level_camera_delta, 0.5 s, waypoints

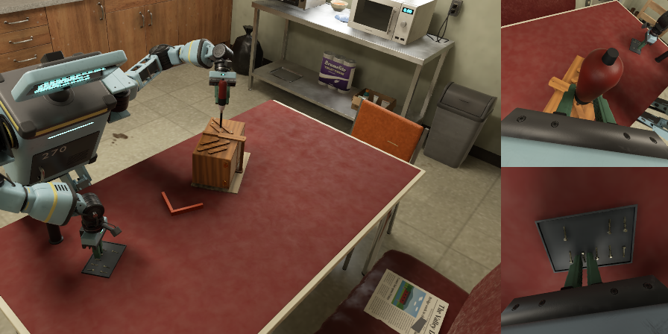R -426 1159 1029, 0 100 0, -8 0 -100, 10. L -46 852 1618, 5 70 -71, -100 0 -7, 33. Base. Camera 1174, 5 59 81, 100 -8 0

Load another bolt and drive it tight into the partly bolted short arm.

R500501500500500500490 L500503501500500500490
